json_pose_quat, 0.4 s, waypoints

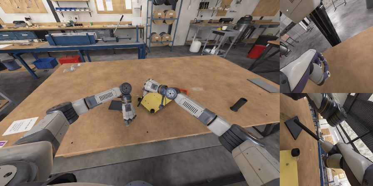R 679 86 147, 72 40 -57, -14 88 45, 0, tips 35 64 103, 21 38 67, 5 37 67, -9 33 63, -22 31 61. L 429 163 36, -8 3 -100, 88 48 -6, 0, tips 18 -41 105, 19 -54 107, 7 -45 63, -10 -43 56, -22 -41 51. Base. Head 12 42. Camera 133 17 581, 73 15 -67, 20 -98 0
{"right": {"position": [0.679, 0.086, 0.147], "rotation": [0.398, 0.032, 0.885, 0.241], "gripper": 0.000, "thumb": [0.035, 0.064, 0.103], "index": [0.021, 0.038, 0.067], "middle": [0.005, 0.037, 0.067], "ring": [-0.009, 0.033, 0.063], "little": [-0.022, 0.031, 0.061]}, "left": {"position": [0.429, 0.163, 0.036], "rotation": [0.042, -0.510, -0.859, 0.010], "gripper": 0.000, "thumb": [0.018, -0.041, 0.105], "index": [0.019, -0.054, 0.107], "middle": [0.007, -0.045, 0.063], "ring": [-0.010, -0.043, 0.056], "little": [-0.022, -0.041, 0.051]}, "base": [0.000, 0.000, 0.000], "head": [0.206, 0.731]}

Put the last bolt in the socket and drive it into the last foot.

{"right": {"position": [0.652, 0.101, 0.134], "rotation": [0.396, 0.032, 0.886, 0.239], "thumb": [0.035, 0.066, 0.102], "index": [0.021, 0.047, 0.058], "middle": [0.005, 0.046, 0.058], "ring": [-0.011, 0.044, 0.053], "little": [-0.021, 0.039, 0.047]}, "left": {"position": [0.431, 0.166, 0.038], "rotation": [-0.058, -0.451, -0.889, 0.042], "thumb": [0.019, -0.044, 0.104], "index": [0.020, -0.050, 0.105], "little": [-0.021, -0.041, 0.051]}, "head": [0.205, 0.731]}
